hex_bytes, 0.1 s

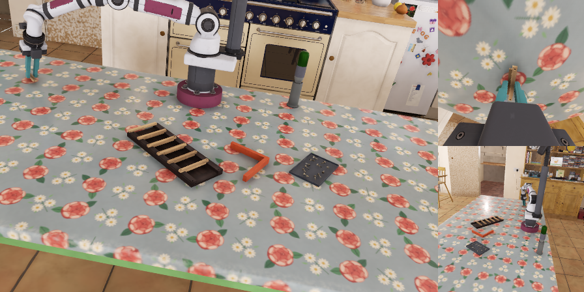R -620 618 1405, -24 95 20, -77 -6 -63, 14. Camera 644, 6 51 86, 99 -12 0

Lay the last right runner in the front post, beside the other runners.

85E80077E8278217D8E16
